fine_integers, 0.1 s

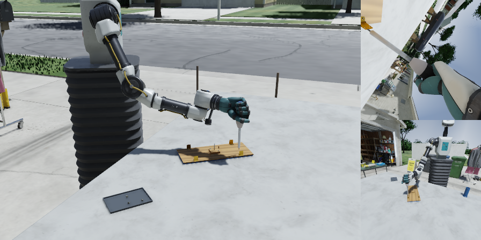R 573 -539 199, 23 -97 -10, 97 23 -2, 0, tips 35 64 103, 20 38 67, 5 35 68, -9 32 63, -23 33 57. Base. Camera 208 -1821 692, 8 93 -35, 100 -9 -1
57253,-53865,19933,10864,14029,-10140,0,3502,6387,10251,2009,3753,6706,547,3497,6827,-930,3228,6276,-2281,3336,5722,0,0,0

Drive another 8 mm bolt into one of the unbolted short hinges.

58443,-52512,18752,10257,14162,-10270,0,3470,6485,10189,2079,4574,5745,502,4492,6074,-1029,4246,5157,-2226,4248,4911,-3,-10,-1
